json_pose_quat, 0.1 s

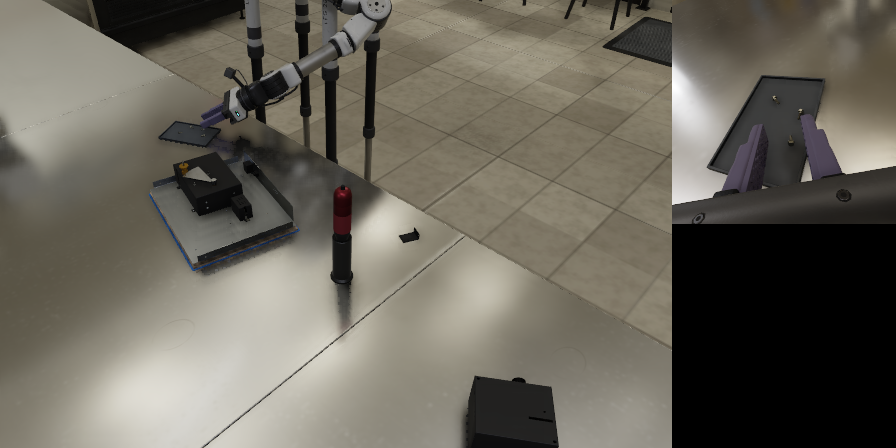R 568 36 37, 57 -70 -44, -77 -64 2, 32. Base. Camera 1554 1144 856, -64 -43 -64, -56 83 0
{"arm": {"position": [0.568, 0.036, 0.037], "rotation": [0.231, 0.770, -0.355, 0.476], "gripper": 0.032}, "base": [0.000, 0.000, 0.000]}

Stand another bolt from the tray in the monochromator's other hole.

{"arm": {"position": [0.564, 0.041, 0.037], "rotation": [0.233, 0.769, -0.359, 0.475]}}
